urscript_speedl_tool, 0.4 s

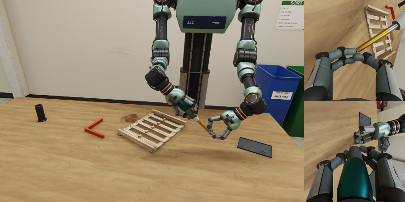R 181 424 757, 69 71 -13, 65 -70 -29, 21, tips 0 -20 146, 12 19 147, -12 17 146. L 275 520 748, -70 71 9, -45 -53 72, 0, tips 0 5 128, 12 -5 130, -12 -4 130. Base. Camera 605, 0 43 90, 100 -1 0

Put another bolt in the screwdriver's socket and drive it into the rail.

speedl(in_tool([0.000, 0.000, 0.000, 0.00, 0.00, 0.00]), a=5) # right
rq_move(243) # right
set_thumb([0.000, 0.000, 0.000]) # right
set_index([0.000, 0.000, 0.000]) # right
set_middle([0.000, 0.000, 0.000]) # right
speedl(in_tool([0.001, -0.001, 0.001, 0.00, 0.00, 0.00]), a=5) # left
rq_move(237) # left
set_thumb([0.000, 0.021, 0.004]) # left
set_index([0.000, -0.019, 0.002]) # left
set_middle([0.000, -0.022, 0.002]) # left
set_base([0.000, 0.000, 0.000])
